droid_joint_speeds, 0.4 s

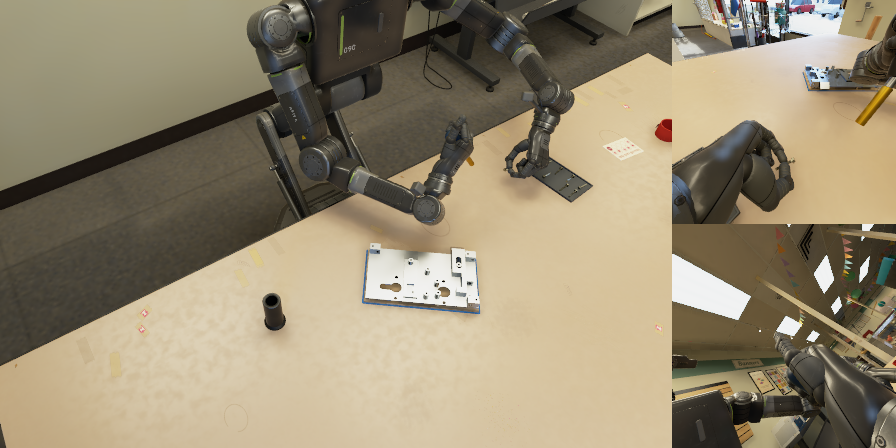R joints 35 -1 -28 62 143 -94 -10, 374 41 248, -87 31 38, 49 69 54, 0, tips 67 94 79, 21 47 84, 5 42 81, -12 38 77, -29 49 78. L joints 31 52 -35 92 90 -58 3, 462 224 43, -29 -50 -81, -91 39 9, 0, tips 18 -38 106, 19 -52 108, 6 -44 69, -10 -41 62, -21 -40 56. Torso joints 272. Base. Camera 1072 -720 1057, -54 35 -77, 54 84 0

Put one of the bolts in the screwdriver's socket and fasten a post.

[0.00, 0.00, 0.00, 0.00, 0.00, 0.00, 0.00, 1.00, 0.000, 0.000, 0.000, 0.000, 0.000, 0.000, 0.000, 0.000, 0.000, 0.000, 0.000, 0.000, 0.000, 0.000, 0.000, -0.24, -0.10, 0.14, -0.04, 0.46, 0.04, 0.06, 1.00, 0.000, 0.000, 0.000, 0.000, 0.000, 0.000, 0.000, 0.000, 0.000, 0.000, 0.000, 0.000, 0.000, 0.000, 0.000, 0.000, 0.000, 0.000, 0.000]
